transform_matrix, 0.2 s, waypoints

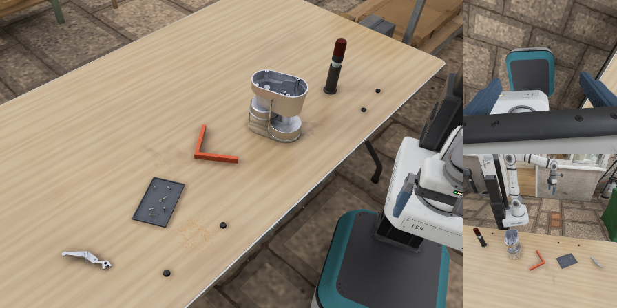R 414 -98 1083, 1 -1 -100, 4 -100 1, 110. Base. Camera 917 -264 1679, -62 -27 -74, -41 91 1
matrix: 0.999 0.044 0.006 0.414 0.044 -0.999 -0.006 -0.098 0.006 0.006 -1.000 1.083; gripper: 0.110
base: 0.000 0.000 0.000

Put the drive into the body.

matrix: 1.000 0.005 0.006 0.411 0.005 -1.000 -0.006 -0.114 0.006 0.006 -1.000 1.083
base: 0.009 0.000 0.008
